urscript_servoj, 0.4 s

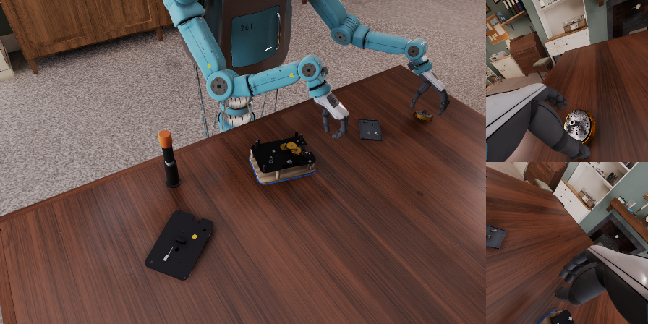R joints 47 -1 -44 86 9 -83 33, 554 16 892, 0 1 -100, 97 23 1, 18, tips 15 30 124, 23 63 125, 6 63 125. L joints 30 30 10 67 32 -56 18, 583 485 809, 19 -30 -93, -84 -54 1, 84, tips 15 3 124, 22 -96 125, 4 -96 125. Torso joints 310. Base. Camera 1173 -728 1698, -58 38 -72, 54 84 0
servoj([0.8252, -0.0132, -0.7618, 1.5023, 0.1507, -1.4546, 0.5721]) # right
rq_move(208) # right
set_thumb([0.015, 0.030, 0.124]) # right
set_index([0.023, 0.063, 0.125]) # right
set_middle([0.006, 0.063, 0.125]) # right
servoj([0.5240, 0.5179, 0.1785, 1.1680, 0.5629, -0.9830, 0.3124]) # left
rq_move(31) # left
set_thumb([0.015, 0.003, 0.124]) # left
set_index([0.022, -0.096, 0.125]) # left
set_middle([0.004, -0.096, 0.125]) # left
set_torso([0.310])
set_base([0.000, 0.000, 0.0000])

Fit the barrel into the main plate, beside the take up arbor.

set_index([0.023, 0.064, 0.125]) # right
set_middle([0.006, 0.064, 0.125]) # right
servoj([0.5264, 0.4954, 0.1643, 1.1071, 0.5771, -0.9061, 0.2604]) # left
set_thumb([0.016, 0.002, 0.125]) # left
set_index([0.021, -0.096, 0.125]) # left
